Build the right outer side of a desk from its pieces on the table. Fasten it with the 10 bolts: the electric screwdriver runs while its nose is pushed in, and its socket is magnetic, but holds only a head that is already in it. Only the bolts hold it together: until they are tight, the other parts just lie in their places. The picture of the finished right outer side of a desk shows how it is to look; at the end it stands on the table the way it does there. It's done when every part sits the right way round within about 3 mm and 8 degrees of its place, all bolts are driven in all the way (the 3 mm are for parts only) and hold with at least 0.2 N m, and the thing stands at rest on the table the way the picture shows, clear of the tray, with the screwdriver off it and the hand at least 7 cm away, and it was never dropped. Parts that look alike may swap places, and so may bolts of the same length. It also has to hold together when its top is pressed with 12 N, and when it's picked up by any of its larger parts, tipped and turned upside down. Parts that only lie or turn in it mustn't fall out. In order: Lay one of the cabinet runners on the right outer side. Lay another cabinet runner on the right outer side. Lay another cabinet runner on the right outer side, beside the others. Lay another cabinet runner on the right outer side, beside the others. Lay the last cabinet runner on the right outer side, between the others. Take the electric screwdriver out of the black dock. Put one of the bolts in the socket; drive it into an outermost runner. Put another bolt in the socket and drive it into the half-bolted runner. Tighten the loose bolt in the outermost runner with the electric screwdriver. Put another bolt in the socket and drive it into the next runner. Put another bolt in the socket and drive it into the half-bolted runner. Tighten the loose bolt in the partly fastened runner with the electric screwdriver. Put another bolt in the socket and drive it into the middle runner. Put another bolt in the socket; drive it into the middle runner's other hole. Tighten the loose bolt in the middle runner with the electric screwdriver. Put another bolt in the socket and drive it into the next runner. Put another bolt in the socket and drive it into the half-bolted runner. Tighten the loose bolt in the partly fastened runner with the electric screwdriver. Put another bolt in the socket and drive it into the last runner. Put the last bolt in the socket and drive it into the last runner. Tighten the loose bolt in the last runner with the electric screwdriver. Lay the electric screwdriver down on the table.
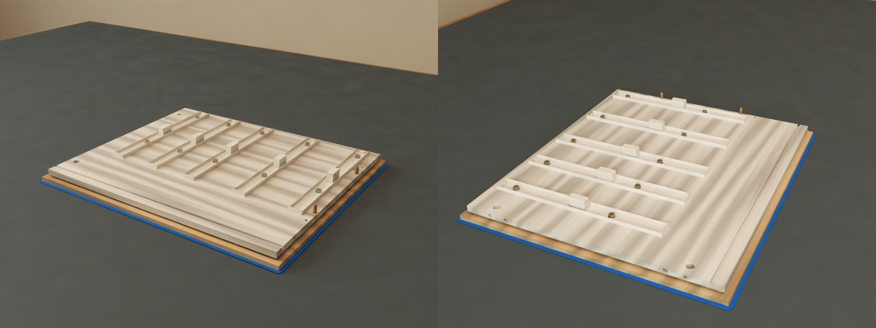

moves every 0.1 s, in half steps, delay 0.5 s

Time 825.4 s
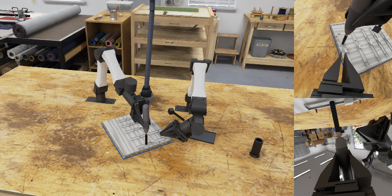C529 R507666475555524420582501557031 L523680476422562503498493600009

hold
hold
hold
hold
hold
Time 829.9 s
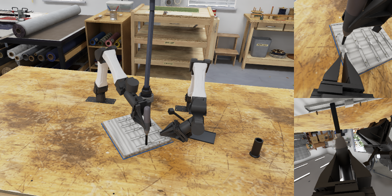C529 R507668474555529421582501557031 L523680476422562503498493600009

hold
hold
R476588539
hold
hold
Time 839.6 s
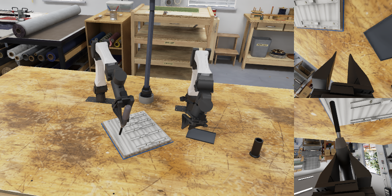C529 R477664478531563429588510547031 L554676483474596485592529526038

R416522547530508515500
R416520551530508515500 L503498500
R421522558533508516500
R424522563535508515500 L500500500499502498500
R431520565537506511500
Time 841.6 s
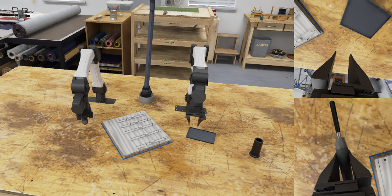C529 R415691532492596526593498537031 L563674486494598480599503486040

hold
hold
hold
hold
R499498508507500503500
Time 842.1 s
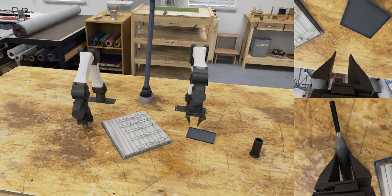C529 R415697532493596526593497537031 L563674486494598480599503486040

R497506509
R497512509507500503500
R499512508
R496508508
R496502508
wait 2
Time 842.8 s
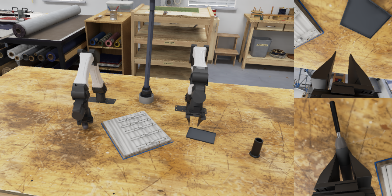C529 R414699533492596527593497536031 L563674486494598480599503486040

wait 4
R497500507
R500500503501500502500
R501500502500500500521
hold
hold
hold
R498496501
R498492501
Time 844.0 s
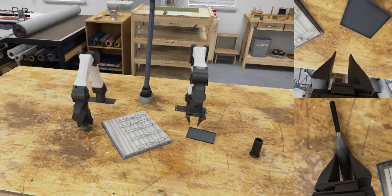C529 R415701533492596528593497536031 L563674486494598480599503486040

R498482501
R498472501
R500460497497502500500
R500452493494506499500
R500448483488512501497
R501446473481518501507
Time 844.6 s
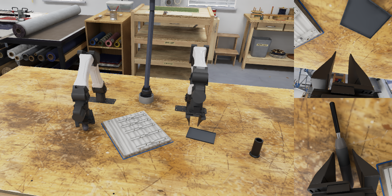C529 R415700533492596528593497536052 L563674486494598480599503486040

R502448462471526501506
R503450449463534499500
R503452442457540498506
R501454438453542496500
R500458444457538494500
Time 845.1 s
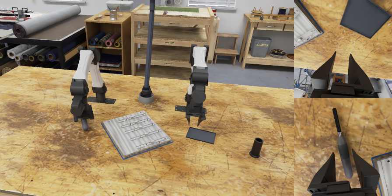C529 R414691531493597524594498533051 L563674486494598480599503486040

R500464451462534495500
R501472460472526495497
R499480471481518497500
R500488483488510496500
hold
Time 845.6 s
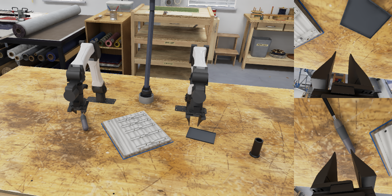C529 R415680520497600496600503506043 L563674486494598480599503486040

R500498497497502500500
hold
hold
hold
hold
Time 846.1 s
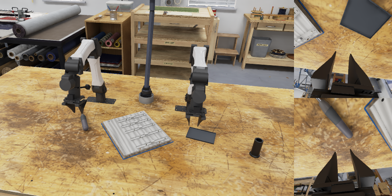C529 R415674511498597475599499487040 L563674486494598480599503486040

hold
hold
hold
hold
hold
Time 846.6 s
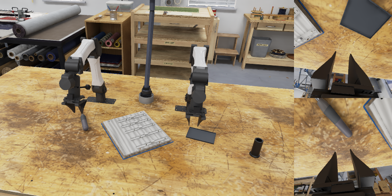C529 R415674511498597474599499486040 L563674486494598480599503486040

hold
hold
hold
hold
hold
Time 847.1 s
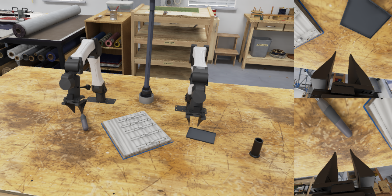C529 R415674511498597474599499486040 L563674486494598480599503486040

done
